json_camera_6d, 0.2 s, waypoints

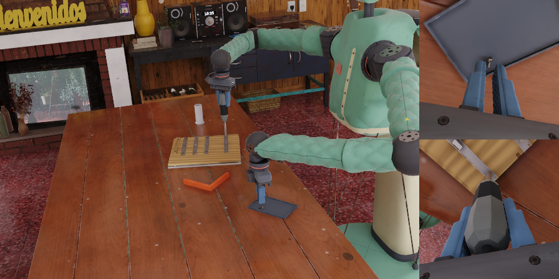R 66 -168 2199, 8 92 39, -82 -16 54, 34. L 179 207 1664, 8 92 39, 22 37 -90, 10. Camera 1659, -8 -92 -39
{"right": {"position": [0.066, -0.168, 2.199], "rotation": [-0.560, 0.362, -0.745, -0.825, -0.158, 0.543], "gripper": 0.034}, "left": {"position": [0.179, 0.207, 1.664], "rotation": [0.973, -0.157, 0.172, 0.219, 0.368, -0.904], "gripper": 0.010}}

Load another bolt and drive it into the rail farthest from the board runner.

{"right": {"position": [0.067, -0.164, 2.201], "rotation": [-0.560, 0.362, -0.745, -0.825, -0.158, 0.543], "gripper": 0.000}, "left": {"position": [0.180, 0.208, 1.664], "rotation": [0.971, -0.161, 0.179, 0.228, 0.367, -0.902], "gripper": 0.010}}
